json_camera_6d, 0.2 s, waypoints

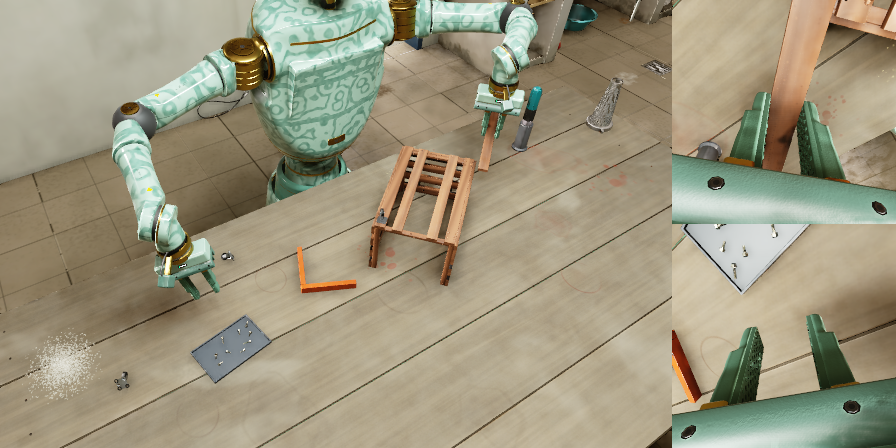R -283 142 1170, 27 69 67, -94 33 4, 36. L 403 -241 1404, -1 69 72, -95 -23 21, 23. Base. Camera 1038, 1 -70 -72
{"right": {"position": [-0.283, 0.142, 1.170], "rotation": [0.190, 0.642, -0.743, -0.944, 0.328, 0.042], "gripper": 0.036}, "left": {"position": [0.403, -0.241, 1.404], "rotation": [-0.306, 0.683, -0.663, -0.952, -0.226, 0.207], "gripper": 0.023}, "base": [0.000, 0.000, 0.000]}

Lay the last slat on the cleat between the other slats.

{"right": {"position": [-0.284, 0.143, 1.170], "rotation": [0.190, 0.643, -0.742, -0.943, 0.329, 0.044], "gripper": 0.036}, "left": {"position": [0.403, -0.241, 1.404], "rotation": [-0.306, 0.684, -0.662, -0.952, -0.225, 0.208], "gripper": 0.000}, "base": [0.009, -0.043, 0.000]}
